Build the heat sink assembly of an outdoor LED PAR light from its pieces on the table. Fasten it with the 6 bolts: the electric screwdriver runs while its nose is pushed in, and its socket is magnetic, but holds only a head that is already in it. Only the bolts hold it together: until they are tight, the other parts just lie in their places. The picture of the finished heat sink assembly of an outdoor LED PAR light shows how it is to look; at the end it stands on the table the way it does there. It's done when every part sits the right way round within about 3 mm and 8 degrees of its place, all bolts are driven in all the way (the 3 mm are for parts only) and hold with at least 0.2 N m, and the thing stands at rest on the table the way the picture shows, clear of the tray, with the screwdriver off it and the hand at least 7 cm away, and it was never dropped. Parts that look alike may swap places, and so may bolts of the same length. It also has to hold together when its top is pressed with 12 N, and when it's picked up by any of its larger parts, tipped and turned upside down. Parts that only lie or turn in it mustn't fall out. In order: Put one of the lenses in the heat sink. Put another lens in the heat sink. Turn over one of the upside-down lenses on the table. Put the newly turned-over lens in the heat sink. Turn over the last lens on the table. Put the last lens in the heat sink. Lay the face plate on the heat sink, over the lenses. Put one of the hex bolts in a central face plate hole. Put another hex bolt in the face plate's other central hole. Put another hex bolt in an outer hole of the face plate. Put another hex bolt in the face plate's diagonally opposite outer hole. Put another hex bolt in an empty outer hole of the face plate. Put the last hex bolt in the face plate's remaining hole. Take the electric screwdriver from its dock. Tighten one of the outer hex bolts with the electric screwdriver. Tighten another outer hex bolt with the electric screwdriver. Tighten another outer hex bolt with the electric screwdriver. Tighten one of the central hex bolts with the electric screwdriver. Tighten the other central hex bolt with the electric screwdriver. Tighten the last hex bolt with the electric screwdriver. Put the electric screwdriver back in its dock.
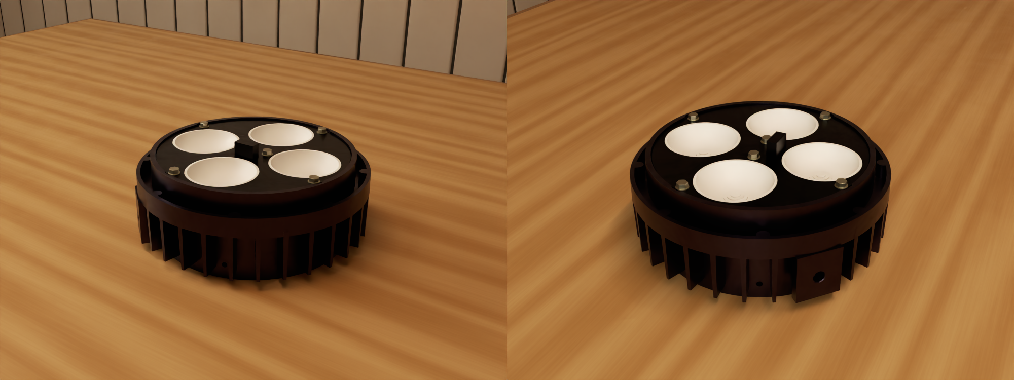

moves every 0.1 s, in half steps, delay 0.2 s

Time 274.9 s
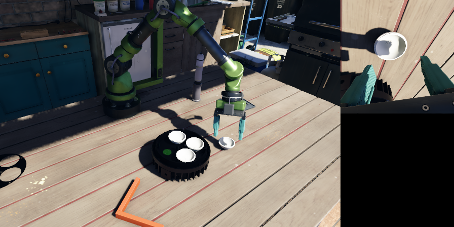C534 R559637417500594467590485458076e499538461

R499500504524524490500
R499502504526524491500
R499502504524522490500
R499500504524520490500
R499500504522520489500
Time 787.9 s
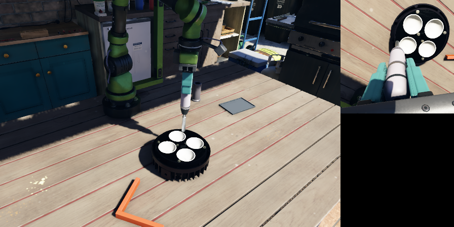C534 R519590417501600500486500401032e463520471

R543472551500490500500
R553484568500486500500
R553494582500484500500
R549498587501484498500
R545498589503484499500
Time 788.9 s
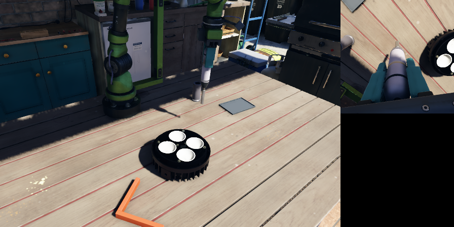C534 R540584459499600500512500401032e464520477

R509498601501484498500
R504498600500484500500
R498496595500484500500
R492496586502486501500
R490498575502488501500
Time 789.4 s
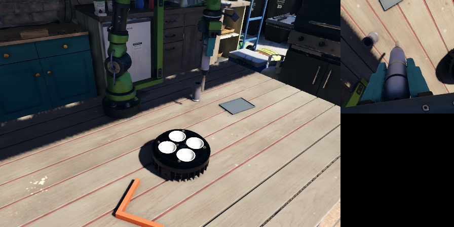C534 R541584489500600500529500404032e464520480

R490498564500490500500
R490498554500492500500
R491500542500494500500
R492498529500494500500
R495498518
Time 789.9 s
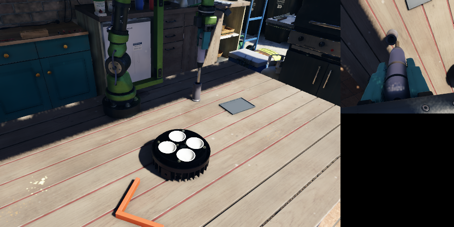C534 R538584505499600500536500407032e464520482

R498498511
R501498503
hold
hold
hold
hold
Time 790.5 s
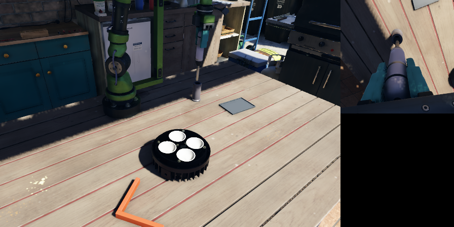C534 R538584506499600500537500407032e465520482

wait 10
R502500501
R505504503
R505506503
R503506502
R502508501501500498500
R500508500
R500508500
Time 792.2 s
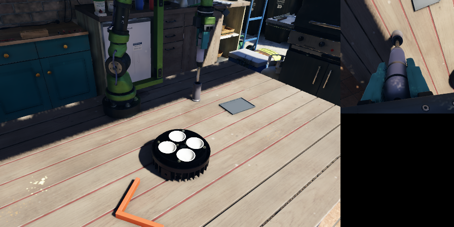C534 R539586507500600500537500407032e466520482

R500508500
R500508500
R498508499
R498506499
R500502500
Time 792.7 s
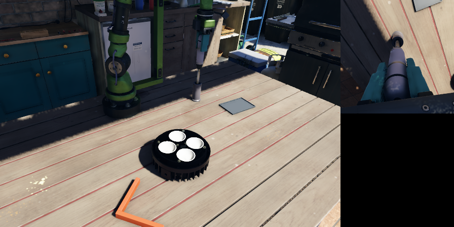C534 R539589507500600500537500407032e466520482

hold
hold
hold
R500500500
R500508500
R500516500
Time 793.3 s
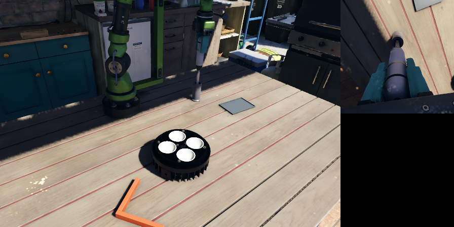C534 R539590507500600500537500407032e466520482

R500518500
R500520500
R498522499
R500522500
R501524498
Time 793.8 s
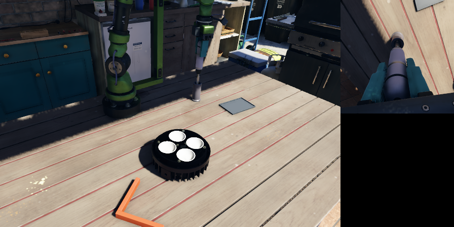C534 R539596507500600500537500407032e467520482

R500524500
R500524500
R499524502
R499522502
R500522500
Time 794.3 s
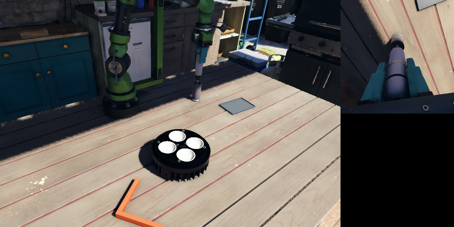C534 R539603507500600500537500407032e469521482

R500520500
R500516500
R500510500
R500506500
R499504502
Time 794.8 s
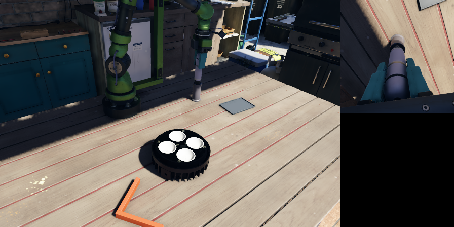C534 R539608507500600500537500407032e471521481

R499504502
hold
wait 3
R497502501501500503526
hold
hold
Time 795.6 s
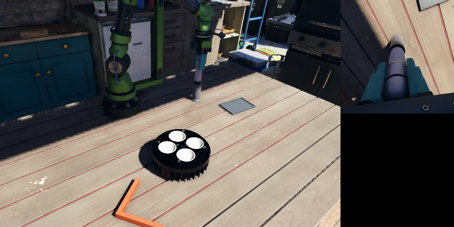C534 R539609507501600500537499407032e471521482

hold
hold
R501500498
hold
R492494497
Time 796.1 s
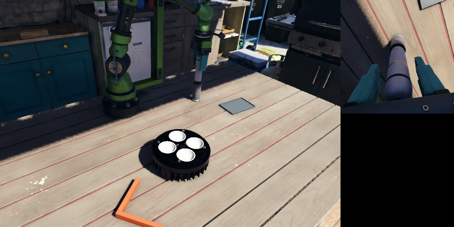C534 R538609507500600500537500407058e472521481

R483486493
R470476487
R456468482
R446462480
R440458478
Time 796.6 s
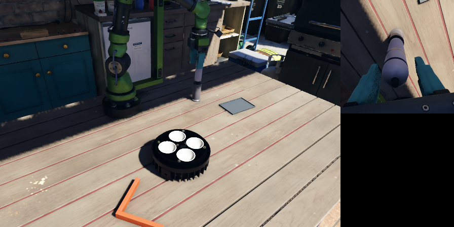C534 R532604504500600500537500407058e463520482

R443460478
R449466479
R456472479
R464476482
R470480487
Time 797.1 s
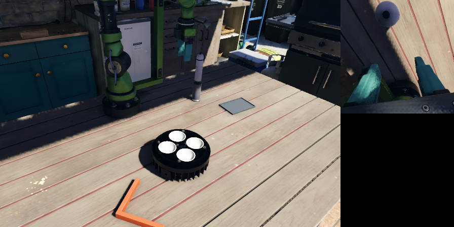C534 R516593498500600500537500407058e443520484

R478486490
R486492493
hold
hold
hold
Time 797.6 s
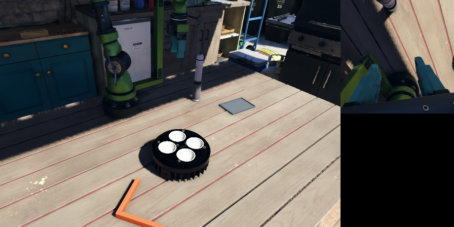C534 R512591496500600500537500407058e436521485

hold
hold
hold
hold
hold
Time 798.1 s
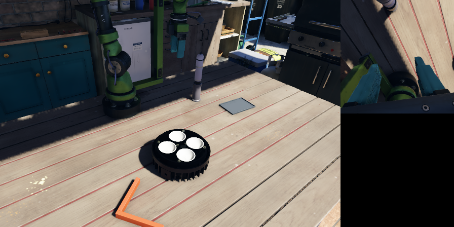C534 R512591496500600500537500407058e436521485

hold
hold
hold
hold
hold
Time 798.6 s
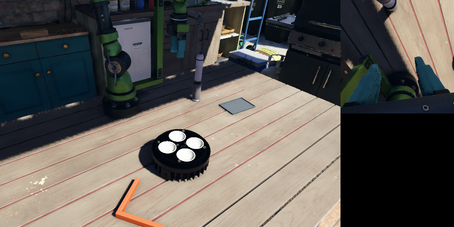C534 R512591496500600500537500407058e436521485

done
